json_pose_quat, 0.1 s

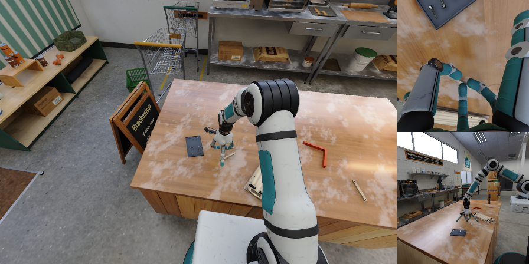R 584 147 59, -1 -1 -100, 38 -93 0, 17, tips 0 -16 133, 113 -36 129, 10 13 132, -10 13 133, -113 -36 129. Base. Camera 18 199 900, 61 9 -78, 15 -99 0
{"arm": {"position": [0.584, 0.147, 0.059], "rotation": [0.003, 0.981, 0.193, -0.003], "gripper": 0.017, "thumb": [0.000, -0.016, 0.133], "index": [0.113, -0.036, 0.129], "middle": [0.010, 0.013, 0.132], "ring": [-0.010, 0.013, 0.133], "little": [-0.113, -0.036, 0.129]}, "base": [0.000, 0.000, 0.000]}

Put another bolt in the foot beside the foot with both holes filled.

{"arm": {"position": [0.584, 0.202, 0.059], "rotation": [-0.001, 0.975, 0.222, 0.001]}}
